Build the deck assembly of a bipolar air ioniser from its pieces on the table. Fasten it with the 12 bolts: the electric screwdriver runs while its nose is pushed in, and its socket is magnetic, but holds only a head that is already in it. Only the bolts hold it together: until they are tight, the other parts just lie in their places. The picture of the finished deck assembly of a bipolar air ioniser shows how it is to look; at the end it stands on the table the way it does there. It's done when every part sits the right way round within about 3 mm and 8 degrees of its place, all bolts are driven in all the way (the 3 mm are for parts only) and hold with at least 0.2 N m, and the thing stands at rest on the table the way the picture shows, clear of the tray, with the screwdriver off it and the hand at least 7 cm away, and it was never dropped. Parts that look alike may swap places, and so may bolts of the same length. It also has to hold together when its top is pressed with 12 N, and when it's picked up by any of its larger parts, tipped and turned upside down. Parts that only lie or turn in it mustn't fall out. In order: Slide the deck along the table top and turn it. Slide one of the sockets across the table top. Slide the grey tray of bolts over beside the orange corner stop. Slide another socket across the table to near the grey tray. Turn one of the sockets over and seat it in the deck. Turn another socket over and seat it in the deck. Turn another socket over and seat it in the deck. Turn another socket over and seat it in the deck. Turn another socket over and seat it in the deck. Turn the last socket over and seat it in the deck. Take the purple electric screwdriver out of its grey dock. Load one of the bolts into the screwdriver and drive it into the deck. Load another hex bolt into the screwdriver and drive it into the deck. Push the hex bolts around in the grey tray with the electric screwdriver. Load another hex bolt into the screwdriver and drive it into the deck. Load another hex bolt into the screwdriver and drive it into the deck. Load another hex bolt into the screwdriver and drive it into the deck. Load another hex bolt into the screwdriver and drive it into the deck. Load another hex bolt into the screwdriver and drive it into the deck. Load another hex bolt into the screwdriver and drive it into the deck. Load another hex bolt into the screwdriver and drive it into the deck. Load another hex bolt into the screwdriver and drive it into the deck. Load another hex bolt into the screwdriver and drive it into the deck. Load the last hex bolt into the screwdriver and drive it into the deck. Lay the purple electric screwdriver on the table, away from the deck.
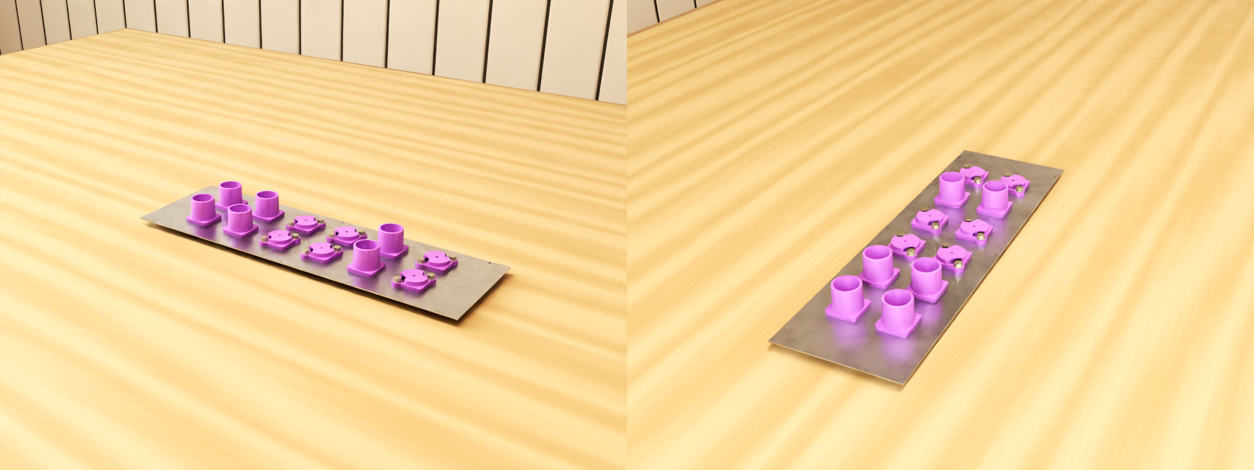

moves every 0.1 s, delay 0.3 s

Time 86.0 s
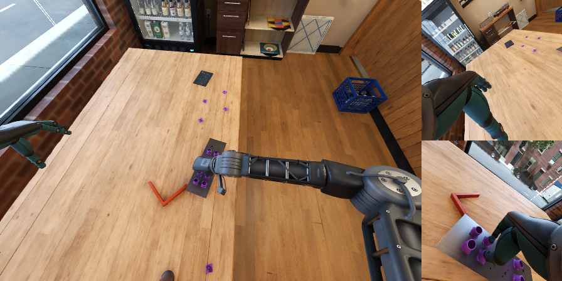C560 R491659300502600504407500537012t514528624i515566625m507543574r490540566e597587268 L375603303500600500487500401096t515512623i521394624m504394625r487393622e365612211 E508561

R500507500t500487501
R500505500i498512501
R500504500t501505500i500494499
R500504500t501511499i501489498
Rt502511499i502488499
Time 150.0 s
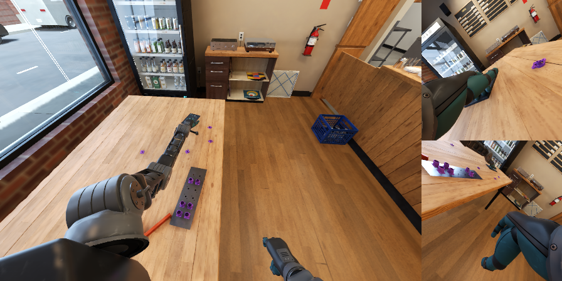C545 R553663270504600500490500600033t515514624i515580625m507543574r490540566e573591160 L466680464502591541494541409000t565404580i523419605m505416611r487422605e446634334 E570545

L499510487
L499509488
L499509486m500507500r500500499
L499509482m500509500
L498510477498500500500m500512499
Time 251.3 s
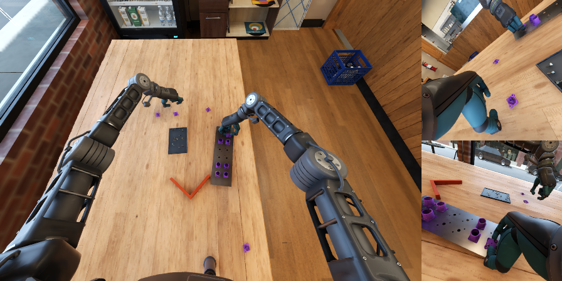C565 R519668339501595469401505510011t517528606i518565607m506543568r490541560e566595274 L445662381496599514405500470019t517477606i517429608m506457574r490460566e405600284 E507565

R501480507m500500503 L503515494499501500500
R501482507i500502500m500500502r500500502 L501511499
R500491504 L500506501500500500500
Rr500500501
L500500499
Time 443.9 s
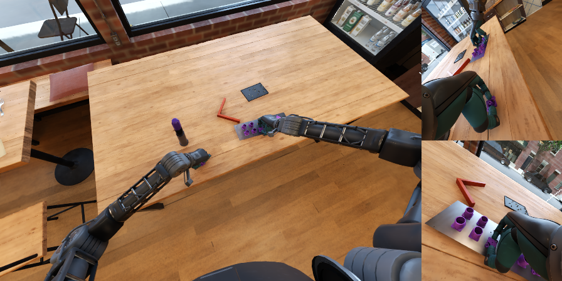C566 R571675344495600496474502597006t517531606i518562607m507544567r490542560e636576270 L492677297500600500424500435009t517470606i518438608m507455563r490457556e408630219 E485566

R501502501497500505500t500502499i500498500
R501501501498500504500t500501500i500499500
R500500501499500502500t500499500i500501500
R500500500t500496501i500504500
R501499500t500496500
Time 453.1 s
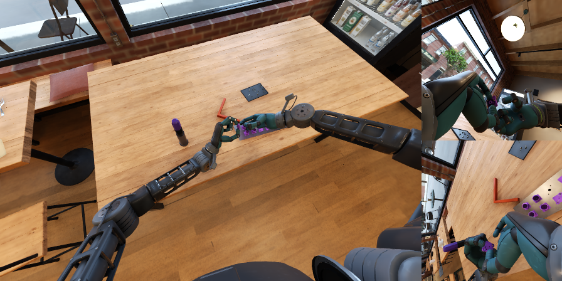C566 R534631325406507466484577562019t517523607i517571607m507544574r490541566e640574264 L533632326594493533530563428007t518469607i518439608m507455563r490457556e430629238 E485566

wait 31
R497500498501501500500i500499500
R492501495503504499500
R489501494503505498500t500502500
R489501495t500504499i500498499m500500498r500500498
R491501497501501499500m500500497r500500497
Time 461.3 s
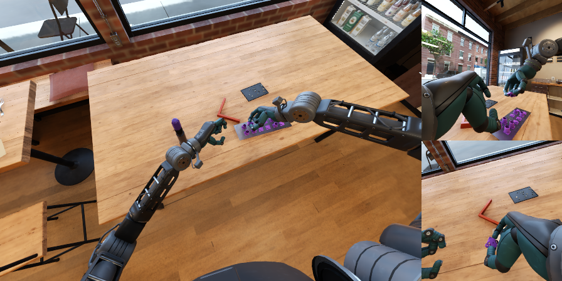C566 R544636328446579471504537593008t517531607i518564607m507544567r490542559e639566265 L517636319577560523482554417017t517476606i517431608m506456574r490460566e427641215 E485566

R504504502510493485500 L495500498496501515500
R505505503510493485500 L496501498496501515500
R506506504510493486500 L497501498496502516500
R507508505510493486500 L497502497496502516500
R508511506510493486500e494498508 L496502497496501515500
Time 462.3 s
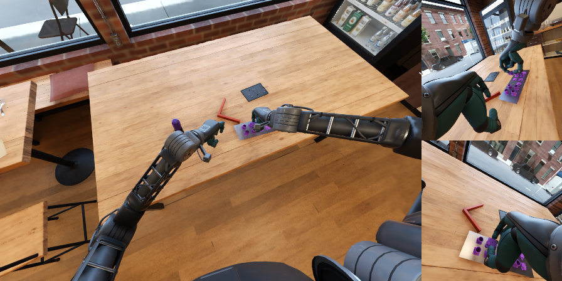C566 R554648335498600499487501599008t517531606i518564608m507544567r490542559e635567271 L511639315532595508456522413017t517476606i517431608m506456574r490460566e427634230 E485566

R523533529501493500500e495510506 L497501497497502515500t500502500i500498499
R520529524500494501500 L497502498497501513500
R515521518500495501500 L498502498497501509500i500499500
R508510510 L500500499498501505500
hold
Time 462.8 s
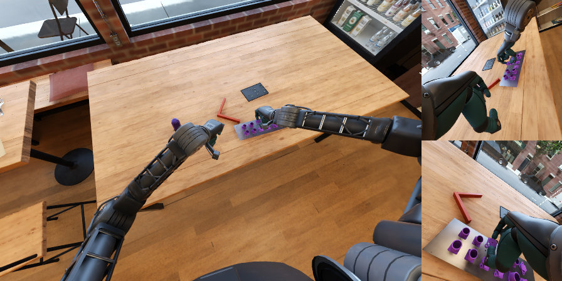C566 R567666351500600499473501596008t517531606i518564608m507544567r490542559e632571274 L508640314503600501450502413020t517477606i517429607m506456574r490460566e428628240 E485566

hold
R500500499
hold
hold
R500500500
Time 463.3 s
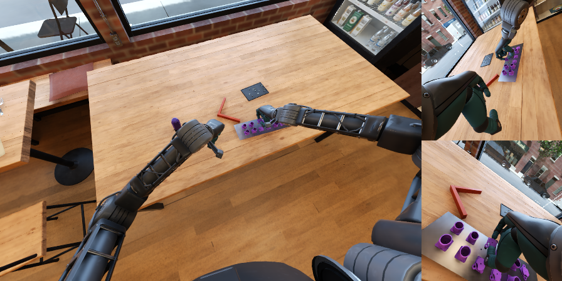C566 R569667352499600500471500596008t517531606i518564608m507544567r490542559e631571275 L508640313500600500450500414020t517478606i517429608m506456574r490460566e429626242 E485566

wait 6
Rt501503499
hold
hold
hold
Rt500503498
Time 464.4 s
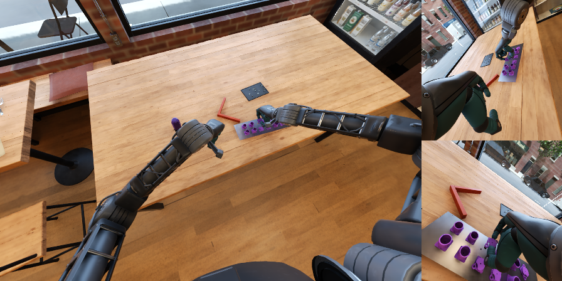C566 R569667352499600500472500596008t518531607i518564608m507544567r490542559e631571275 L508640313500600500450500414020t517478606i517429608m506456574r490460566e429626242 E485566

hold
hold
hold
Rt500503499
hold
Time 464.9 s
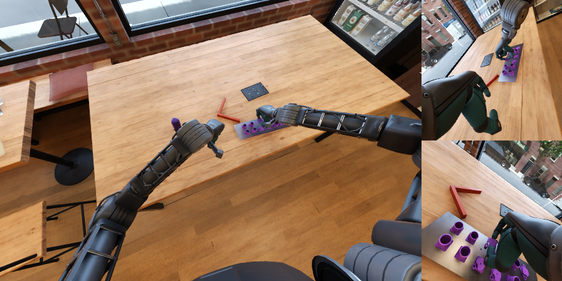C566 R569667352499600500472500596008t518531606i518564608m507544567r490542559e631571275 L508640313500600500450500414020t517478606i517429608m506456574r490460566e429626242 E485566

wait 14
R500501500
R500506500499500501500
R500511500
R500513500498499502500
R500511500
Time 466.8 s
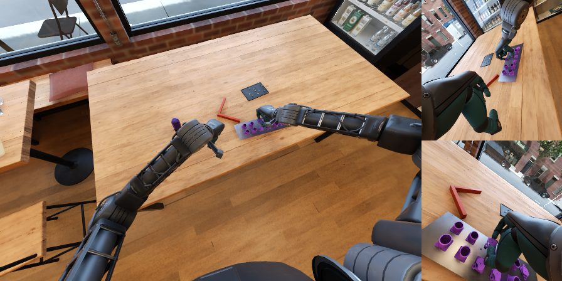C566 R569667352499600500472500596008t518531606i518564608m507544567r490542559e631571275 L508640313500600500450500414020t517478606i517429608m506456574r490460566e429626242 E485566

R500507500
hold
Ri500497498
hold
hold
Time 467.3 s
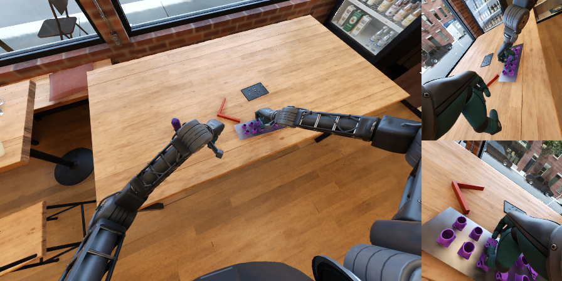C566 R569673352497600497471502596008t518531606i518564608m507544567r490542559e630572277 L508640313500600500450500414020t517478606i517429608m506456574r490460566e429626242 E485566

hold
hold
hold
hold
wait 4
R500500500499500500500
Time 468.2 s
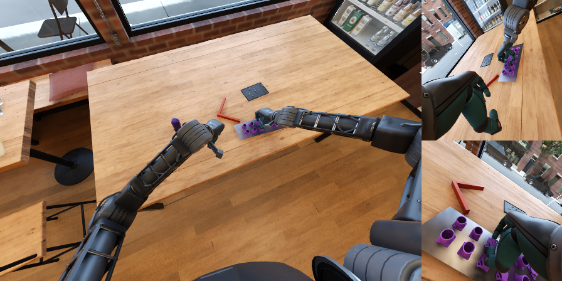C566 R569672352497600497471502596008t518531606i518564608m507544567r490542559e630572277 L508640313500600500450500414020t517478606i517429608m506456574r490460566e429626242 E485566

R500501501498500500500
R499502501497499500500e497501502
R499502501497499500500 Le498497499
L499501500
R499501500
R500500500499500501500
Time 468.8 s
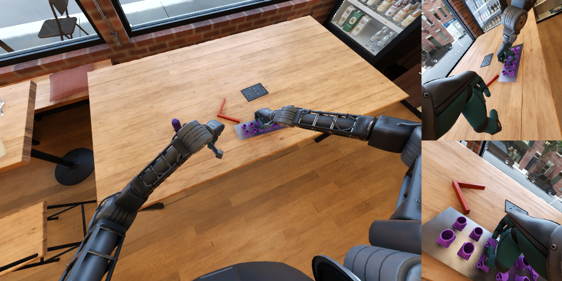C566 R568674353497600494470505595008t518531606i518564608m507544567r490542559e629574277 L508640314500600500450500414020t517478606i517429608m506456574r490460566e428626241 E485566

R500501500498499503500
R501501500498499505500
R501501500498500506500
R501501500499501506500
hold
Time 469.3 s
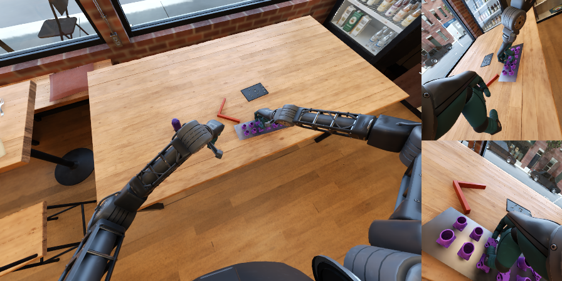C566 R568674353492599491469506595008t518531606i518564607m507544567r490542559e629574277 L507640313500600500450500414020t517478606i517429608m506456574r490460566e428626241 E485566

R500500500500500501500
hold
hold
hold
hold
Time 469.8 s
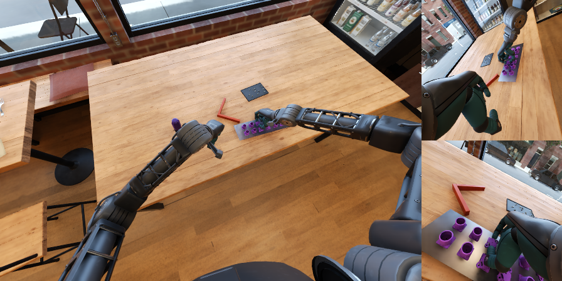C566 R568675353488599490469506595008t518531606i518564607m507544567r490542559e629574277 L507640313500600500450500414020t517478606i517429608m506456574r490460566e428626241 E485566

hold
Rt500503499
hold
hold
hold
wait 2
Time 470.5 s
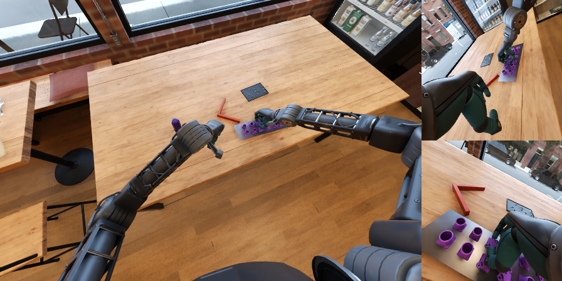C566 R568674353488599490469506595008t517531606i518564607m507544567r490542559e629574277 L507640313500600500450500414020t517478606i517429608m506456574r490460566e428626241 E485566

R500500500499500502500
R501501500498500505500
R501501500498501507500
R501501500498501507500e503505496
R501501501499501505500t500501499i500499500
Rt500499500i500501501m500500501r500500501
R500500501500500501500t499495502i499505501
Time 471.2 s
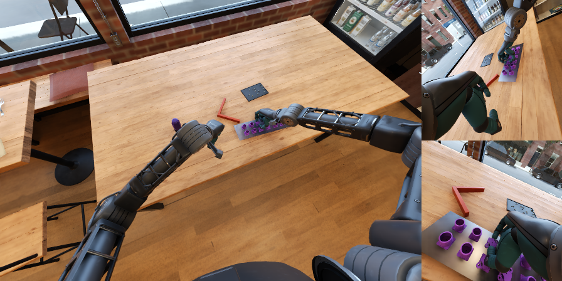C566 R568675353480597488469506595007t517532606i518563607m507544567r490542559e630575276 L507640313500600500450500414020t517478606i517429608m506456574r490460566e428626241 E485566

Rm500500501
R500500499t500497500i500502500m500500501r500500501
hold
R500496499t500497500i500502500
R500489500t500496500
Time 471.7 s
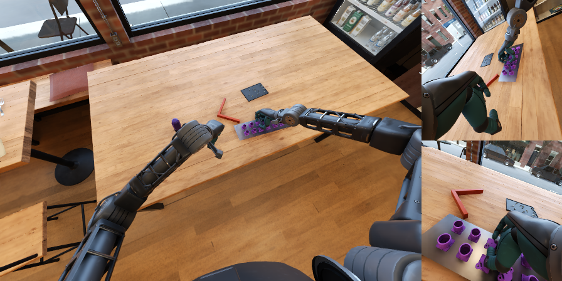C566 R568675353477596487470505595013t517527607i517567608m507544569r490542560e630576276 L507640313500600500450500414020t517478606i517429608m506456574r490460566e428626241 E485566

R502482502t499496500i499504500m500500502r500499502
R506479503m500500503r500499503
R507483502t500499500m500500504r500499504
hold
R500498500 L500500500
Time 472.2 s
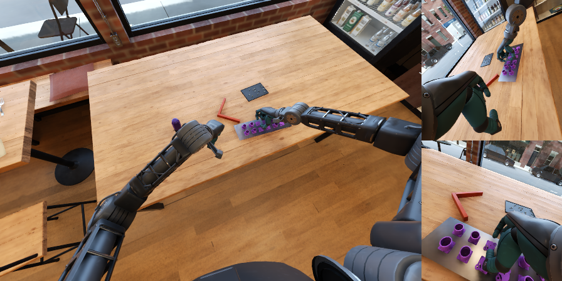C566 R569669353477596487470505595018t517523607i517570608m507544570r490541562e633574273 L507640313500600500450500414020t517478606i517429608m506456574r490460566e428626241 E485566

Rm500500501r500500501
hold
hold
hold
hold
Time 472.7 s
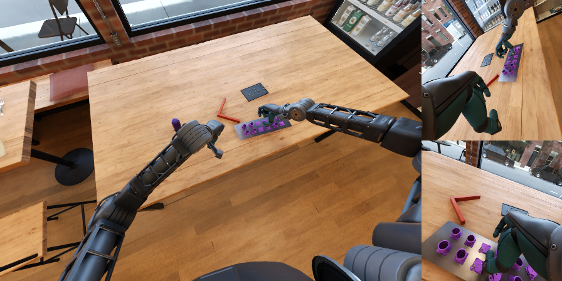C566 R570666353477596487470505595019t517523607i517571608m507544574r490540566e634573272 L507640313500600500450500414020t517478606i517429608m506456574r490460566e428626241 E485566

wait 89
Lt500501503i499497504
Lt501508512i498488513
Lt502520517i498476516
Lt499529512i500475510
Lt500524504i501481502
Lt498514500i501490499
Lt498506499i500496499
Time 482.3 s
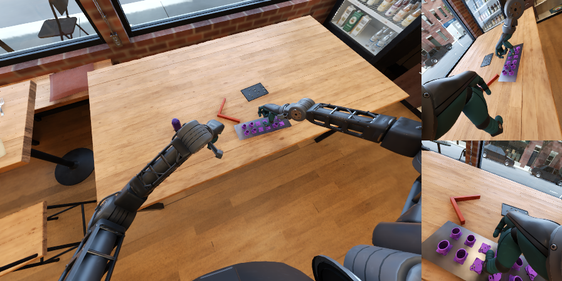C566 R570666353477596487470506595019t517523607i517571608m507544574r490540566e634573272 L507640313500600500450500414053t518498624i515404625m506456574r490460566e428626241 E485566

hold
hold
hold
L500494500
L500477499
L499460500
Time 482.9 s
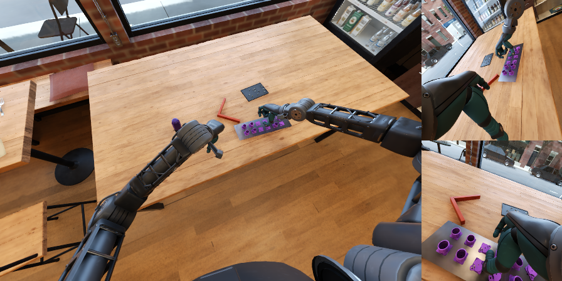C566 R570666353477596487470506595019t517523607i517571608m507544574r490540566e634573272 L507640313500600500450500414072t516512623i515395624m506456574r490460566e428626241 E485566

L498450502500501500500e495474523
L493449505500503500500e482460528
L480454510500507500500e475461520
L468463514500510500500t500499501i500501501
L460475517500514500500
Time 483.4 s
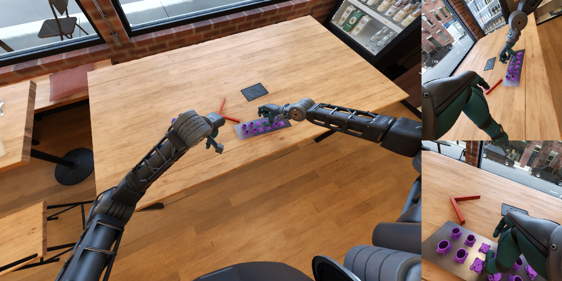C566 R570666353477596487470506595019t517523607i517571608m507544574r490540566e634573272 L507623314500600500449500414072t515512623i515395623m506456574r490460566e425615251 E485566

L455486520500516500500t500494502i500507502
L452493521500516500500t500488503i500514503m500500499
L453498519500516500500t500479503i500521503m500500497r500500497
L457504517499515500500t501471502i501528501
L461507516500513500500t500476500i501523500m500500497r500500497
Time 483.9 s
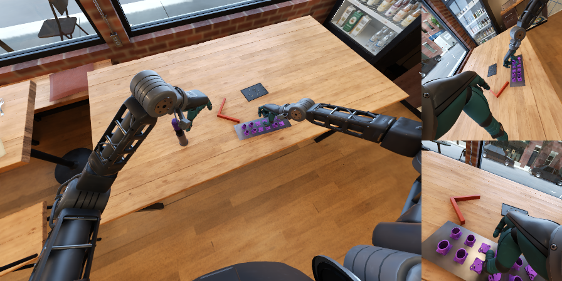C566 R570666353477596487470505595019t517523607i517571608m507544574r490540566e634573272 L484608324500600500428500431062t515506625i515402626m506456574r490460566e413605251 E485566

L466507513500511500500t501478497i502520497m500500497r500500497
L473506510500508500500t499511497i499487498m500500503r500500503
L486503506500505500500
Lr500500504
Lt500506500
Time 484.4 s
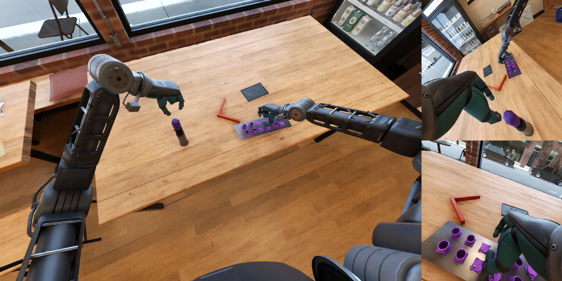C566 R570666353477596487470505595019t517523607i517571608m507544574r490540566e634573272 L466610331500600500415500448012t516473625i517435626m506456570r490460561e408602249 E485566

hold
hold
hold
hold
hold
hold
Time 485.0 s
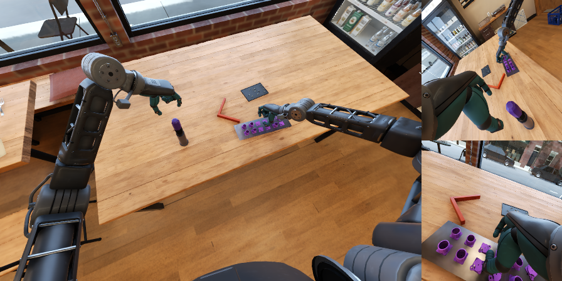C566 R570666353477596487470506595019t517523607i517571608m507544574r490540566e634573272 L464611332500600500413500450041t515492625i515415625m506456574r490460566e408602250 E485566

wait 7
L501501498
L504505492
L507510487
L507514486
L506516488
L504516493
L501517498
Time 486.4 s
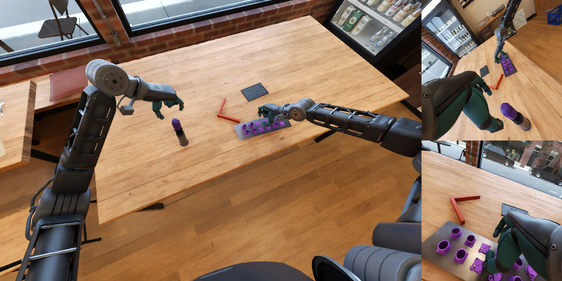C566 R570666353477596487470506595019t517523607i517571608m507544574r490540566e634573272 L466614327500600500413500450041t515492625i515415625m506456574r490460566e407605247 E485566

L500517500
L500515501
L500509500
L500503500
hold
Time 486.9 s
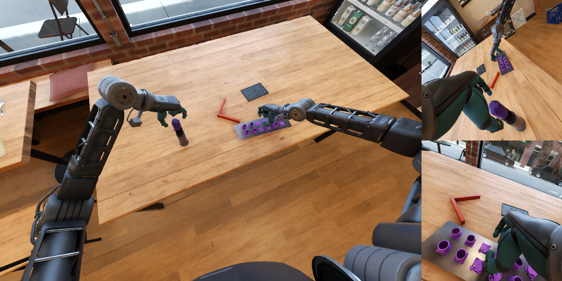C566 R570666353477596487470506595019t517523607i517571608m507544574r490540566e634573272 L467623326500600500413500450041t515492625i515415625m506456574r490460566e406610243 E485566

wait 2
Lt500495500i500505500
hold
Lt500495500i500505500
Lt500496500i500505500
Li500505500
Lt500497500i500505500
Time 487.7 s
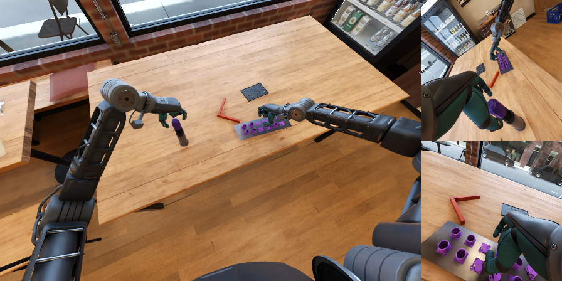C566 R570666353477596487470506595019t517523607i517571608m507544574r490540566e634573272 L467624326500600500413500450035t515488625i515419625m506456574r490460566e406610243 E485566

Lt500496500i500505500
Lt500496500i500505500
Lt500496500i500505500
Lt500495500i500505500
Lt500495500i500505500
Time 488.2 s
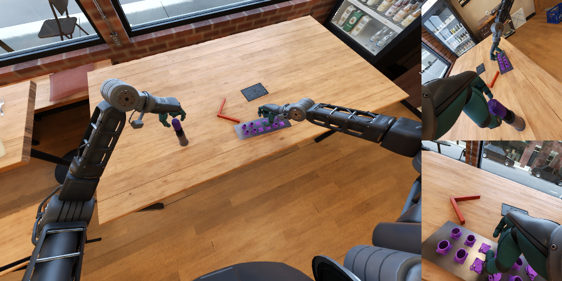C566 R570666353477596487470506595019t517523607i517571608m507544574r490540566e634573272 L467624326500600500413500450026t515482625i515427625m506456574r490460566e406610243 E485566

Lt500495500i500505500
Lt500498500i500501500
Lt501487497i502513496m500500499r500500499
Lt502474492i504525491m500500497r500500497
Lt503466487i505532486
